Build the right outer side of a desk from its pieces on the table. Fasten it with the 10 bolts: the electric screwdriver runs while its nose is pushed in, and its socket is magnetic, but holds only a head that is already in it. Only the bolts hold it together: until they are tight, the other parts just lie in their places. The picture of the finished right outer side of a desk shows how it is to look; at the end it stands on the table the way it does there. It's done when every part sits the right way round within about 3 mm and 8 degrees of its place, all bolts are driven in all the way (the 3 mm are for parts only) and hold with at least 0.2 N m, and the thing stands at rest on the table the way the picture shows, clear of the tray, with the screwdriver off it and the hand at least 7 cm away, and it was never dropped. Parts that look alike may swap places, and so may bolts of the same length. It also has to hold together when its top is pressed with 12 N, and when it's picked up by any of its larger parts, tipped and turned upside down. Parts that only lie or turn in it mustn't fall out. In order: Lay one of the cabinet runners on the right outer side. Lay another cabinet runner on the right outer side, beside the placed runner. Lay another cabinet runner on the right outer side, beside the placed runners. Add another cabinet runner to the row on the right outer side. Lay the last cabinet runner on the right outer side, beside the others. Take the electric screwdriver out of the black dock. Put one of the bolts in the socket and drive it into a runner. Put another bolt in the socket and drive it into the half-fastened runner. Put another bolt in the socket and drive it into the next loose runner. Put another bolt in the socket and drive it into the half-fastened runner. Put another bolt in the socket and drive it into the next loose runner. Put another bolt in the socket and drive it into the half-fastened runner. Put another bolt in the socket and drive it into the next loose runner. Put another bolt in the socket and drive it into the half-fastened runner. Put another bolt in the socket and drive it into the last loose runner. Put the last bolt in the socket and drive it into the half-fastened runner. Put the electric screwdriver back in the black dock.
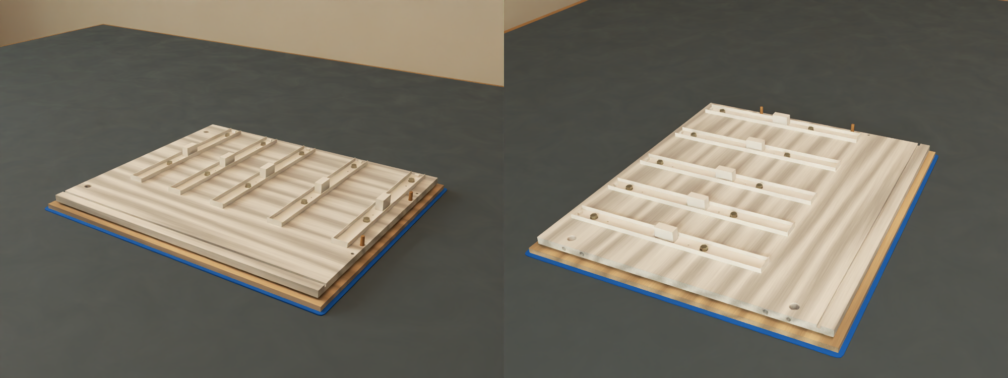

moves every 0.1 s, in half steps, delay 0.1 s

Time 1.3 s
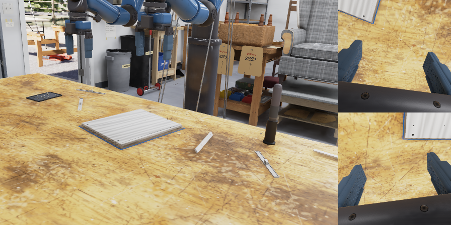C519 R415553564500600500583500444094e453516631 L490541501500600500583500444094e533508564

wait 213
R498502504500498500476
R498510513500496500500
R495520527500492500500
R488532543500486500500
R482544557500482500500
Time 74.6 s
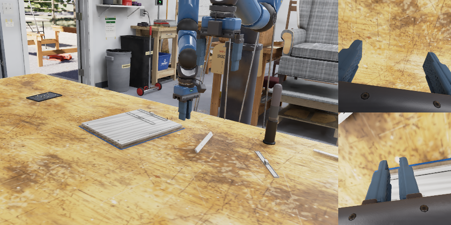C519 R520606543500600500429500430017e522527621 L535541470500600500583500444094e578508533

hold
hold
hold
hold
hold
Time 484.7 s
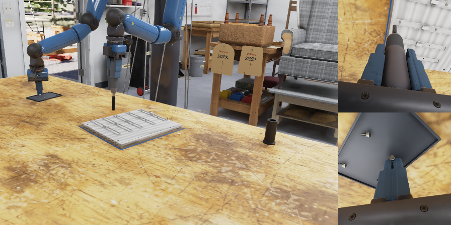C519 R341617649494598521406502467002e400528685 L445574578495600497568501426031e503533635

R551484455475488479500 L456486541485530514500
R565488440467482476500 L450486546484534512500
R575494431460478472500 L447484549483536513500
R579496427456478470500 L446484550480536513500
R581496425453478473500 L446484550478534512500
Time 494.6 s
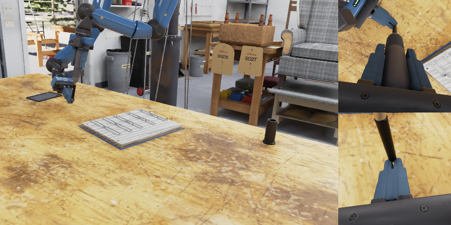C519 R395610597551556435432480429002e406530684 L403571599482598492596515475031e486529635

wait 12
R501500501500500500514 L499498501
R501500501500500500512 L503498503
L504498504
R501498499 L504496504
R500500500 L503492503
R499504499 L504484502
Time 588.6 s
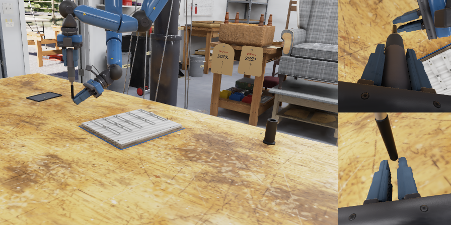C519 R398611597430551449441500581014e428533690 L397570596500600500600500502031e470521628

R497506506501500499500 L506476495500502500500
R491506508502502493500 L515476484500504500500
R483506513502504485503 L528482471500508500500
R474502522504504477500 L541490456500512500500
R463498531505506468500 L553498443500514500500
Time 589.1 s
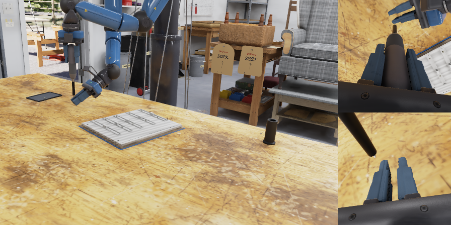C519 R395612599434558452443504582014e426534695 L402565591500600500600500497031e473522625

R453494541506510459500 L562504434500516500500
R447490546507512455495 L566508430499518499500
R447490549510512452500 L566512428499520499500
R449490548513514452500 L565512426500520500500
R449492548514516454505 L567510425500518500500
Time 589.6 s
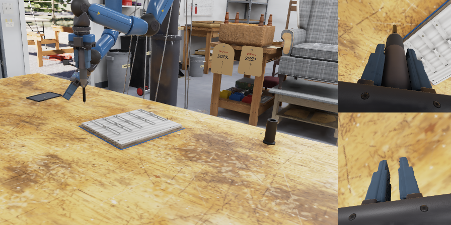C519 R382610611459583462457519588017e425535706 L419567572500600500598500480031e481524619

R449498548514516454500 L569508425500518500500
R449504548517516454500 L568508426499518499500
R447510549520518454500 L566510428499518499500
R447514549522518456500 L564510427500518500500
R447516549523518457500 L562510429500518500500
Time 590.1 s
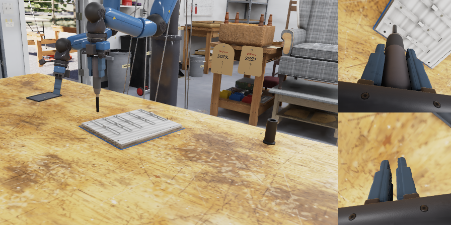C519 R367611625496598480481519596012e416534696 L437571551500600501593500463031e487523611

R449516548523518460500 L561512433497518500500
R453514544523516463500 L553512443499516499500
R460510537520514468500 L541510456500510500500
R469506529516510477500 L527510473500506500500
R479502522512506486500 L513506488
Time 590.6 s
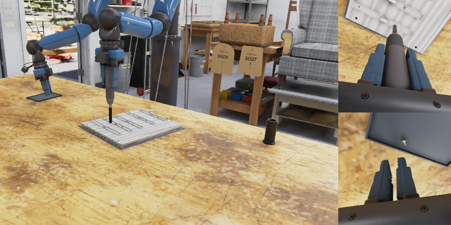C519 R355615637529596496500504600012e394526683 L451575535500600501587501451031e491520604

R490500512507504493500 L506502497
R497500506503502497500 L503498500499502501500
R499498501 L501498501
L501498501500500500500
hold
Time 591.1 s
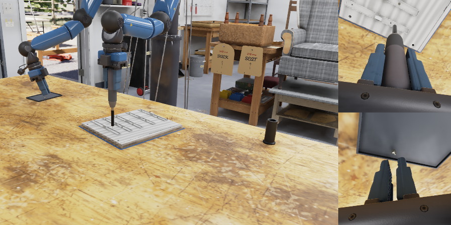C519 R352615639534594499503500600012e390523681 L452576534499600500586501449031e491520604

L499496501
hold
hold
hold
hold
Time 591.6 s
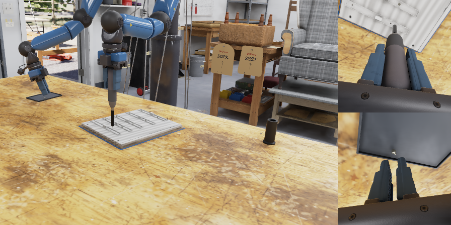C519 R352615639534594499503500600012e390523681 L452576534500600500586500450031e491520604

hold
hold
hold
hold
hold
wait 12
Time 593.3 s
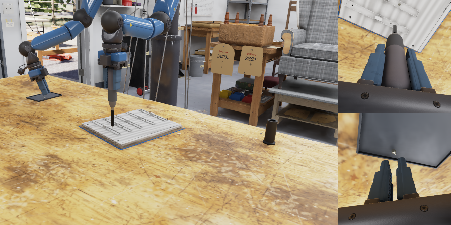C519 R352615639534594499503500600012e390523681 L452576534500600500586500450031e491520604

hold
hold
hold
hold
hold
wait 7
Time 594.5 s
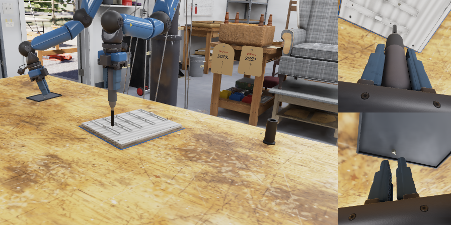C519 R352615639534594499503500600012e390523681 L452576534500600500586500450031e491520604

hold
hold
hold
hold
hold
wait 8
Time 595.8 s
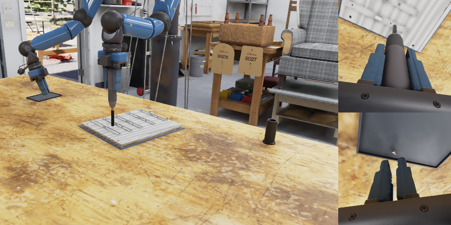C519 R352615639534594499503500600012e390523681 L452576534500600500586500450031e491520604

hold
hold
hold
hold
hold
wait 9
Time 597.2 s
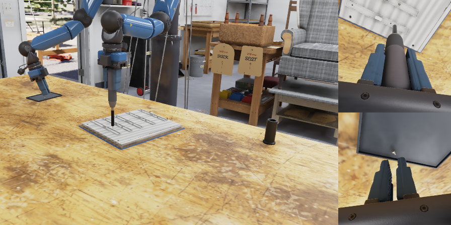C519 R352615639534594499503500600012e390523681 L452576534500600500586500450031e491520604

hold
R500500503500496500500 L499498501
R500502503500492500500 L497500503
R500506503500488500500 L494502505
R500508503500484500500 L491504508
R500510503500482500500 L491508508
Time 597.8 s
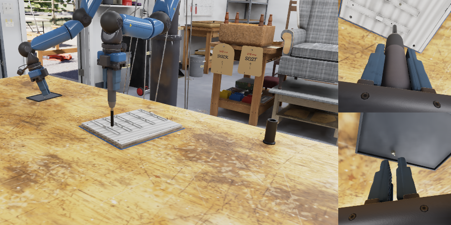C519 R352617639534594502496500600012e388522680 L451577534500600500586500450031e490520604

R500510503500482500500 L493510507
R500510503500486500500 L496508504
R499508501500490500500 L499506501
R501506501 L499504501
R500504500 L499502501
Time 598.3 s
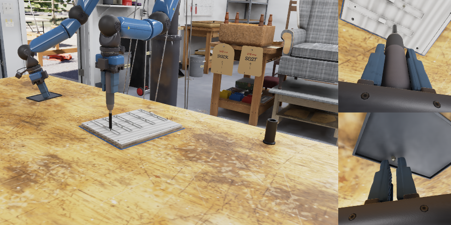C519 R352619640534594506483499598012e385519676 L450580535500600500586500450031e490521605

L501500501
hold
hold
R501500501500500500494 L500498500
hold
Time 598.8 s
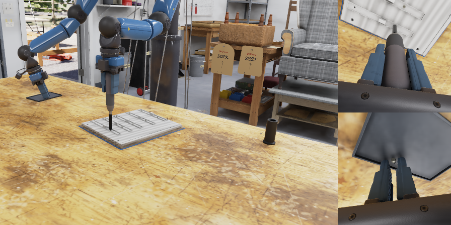C519 R352620640534594506483499598012e385519676 L450581535500600500586500450031e490521605

hold
hold
hold
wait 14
R500498503
R497498503 L500498500
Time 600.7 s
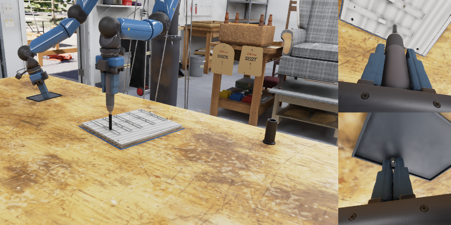C519 R352620640534594506483499598006e385519676 L450581535500600500586500450031e490521605

R497498503
R494498503 L503498500
R494500505
R491498505 L503498503
R493498504 L500498506
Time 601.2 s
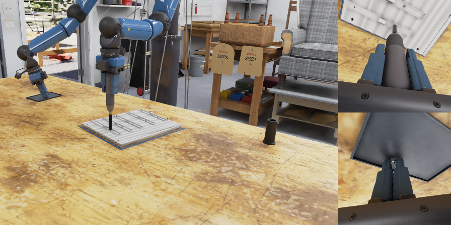C519 R351620641534594506483499598006e383518676 L450581535499600500586501450031e490521605

R496500504 L498498504
R496500504 L496498501
L496500498
L497500497
L502500496
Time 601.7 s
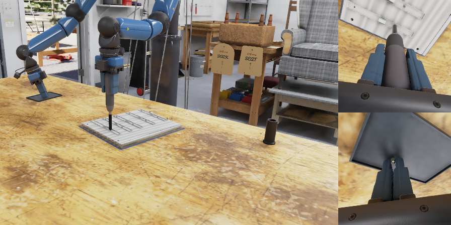C519 R350620642534594506483500598006e382517676 L449581535500600500586500450031e490520604

L506500497
hold
L501502501
L500504503
L500508503
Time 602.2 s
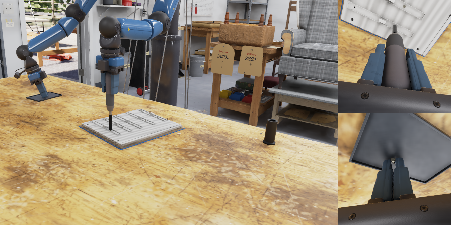C519 R350620642534594506483500598006e382517676 L450581535499600500586501450031e490520604

L500510503
L500510500
L500510500
L500510500
hold
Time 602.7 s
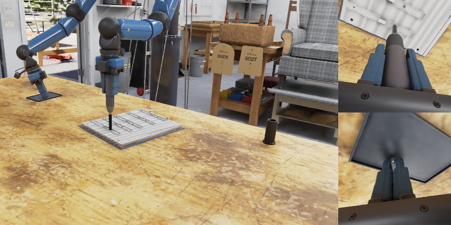C519 R350620642534594506483500598006e382517676 L450582535500600500586500450031e490520604

L501510501
hold
hold
L500510500
hold
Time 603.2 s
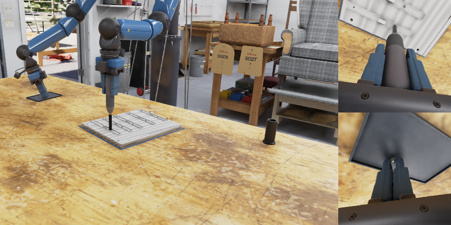C519 R350620642534594506483500598006e382517676 L450582535500600500586500450031e490520604

hold
L501512501
hold
hold
hold
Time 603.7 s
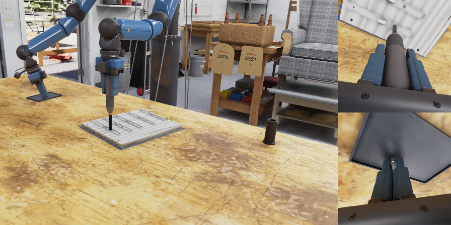C519 R350620642534594506483500598006e382517676 L450582535500600500586500450031e490520604

L500512500
hold
hold
L501512501
hold
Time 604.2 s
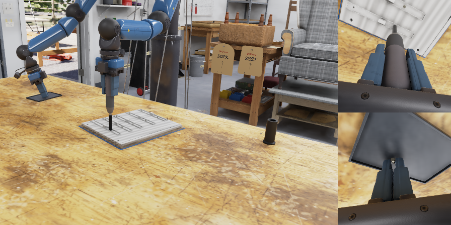C519 R350620642534594506483500598006e382517676 L450582535500600500586500450031e490520604

hold
hold
hold
hold
hold
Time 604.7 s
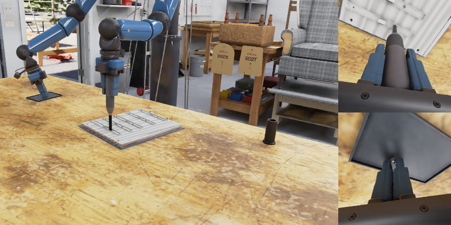C519 R350620642534594506483500598006e382517676 L450583535500600500587500450031e490520604

hold
R500500497500500500506
hold
hold
R500500500
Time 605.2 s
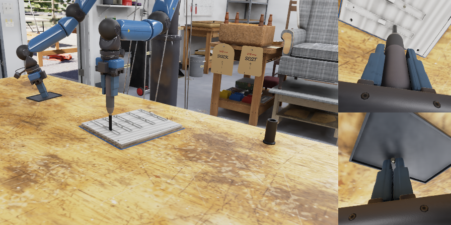C519 R350620642534594506483500598010e382517676 L450583535500600500586500450031e490520604

hold
hold
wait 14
L501508501
R500496497 L501504501
R501494499500500503500 L501500501
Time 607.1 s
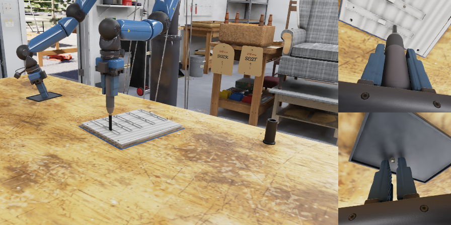C519 R350619642534594506483500598012e383518676 L450582535500600500586500450031e490520604

R503492500498500504497 L501492501
R504490502498500504506 L500484503
R504490502500500506500 L499476501
R506492503498500507500 L499468501
R506492503498500507500 L501472501
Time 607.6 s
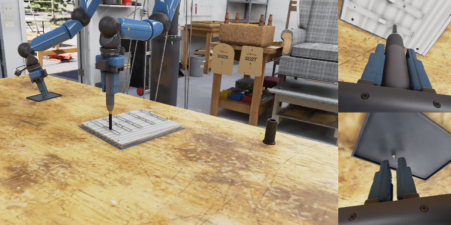C519 R350617641529595506483500598008e391524681 L450579535500600500586500450031e490521605

R504494502500500506500 L501478501
R503496500498500504500 L500486500
hold
hold
hold
